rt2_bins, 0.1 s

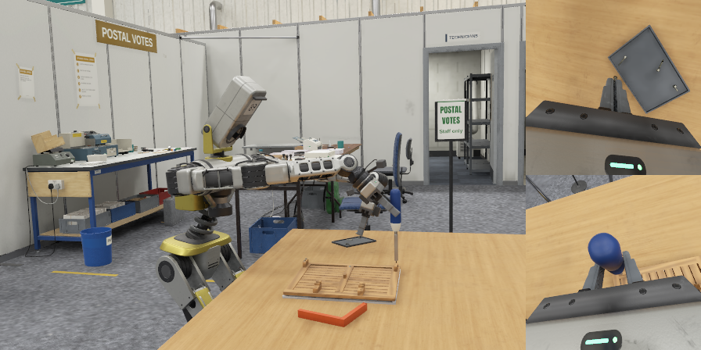R 707 33 203, 69 21 -69, 29 -96 0, 33. L 459 313 55, -23 -29 -93, -28 93 -23, 2. Base. Camera 1326 -1593 529, -56 82 -12, 83 56 -4

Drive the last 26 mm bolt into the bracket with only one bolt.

0 128 128 127 128 128 128 200 128 118 129 121 138 136 244 128 128 128
